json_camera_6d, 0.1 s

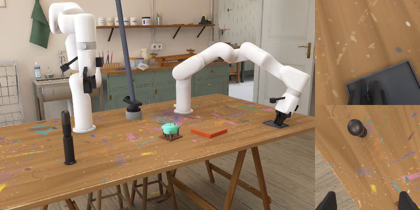R -269 -70 1199, 3 97 24, -3 -24 97, 86. L 655 84 1620, -42 90 12, -21 -23 95, 16. Camera 516, -3 -97 -24
{"right": {"position": [-0.269, -0.070, 1.199], "rotation": [-0.999, 0.037, -0.022, -0.030, -0.238, 0.971], "gripper": 0.086}, "left": {"position": [0.655, 0.084, 1.620], "rotation": [-0.882, -0.376, -0.284, -0.210, -0.226, 0.951], "gripper": 0.016}}

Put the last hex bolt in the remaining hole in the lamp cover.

{"right": {"position": [-0.269, -0.070, 1.199], "rotation": [-0.999, 0.037, -0.022, -0.030, -0.238, 0.971], "gripper": 0.086}, "left": {"position": [0.656, 0.084, 1.621], "rotation": [-0.884, -0.373, -0.283, -0.210, -0.226, 0.951], "gripper": 0.016}}
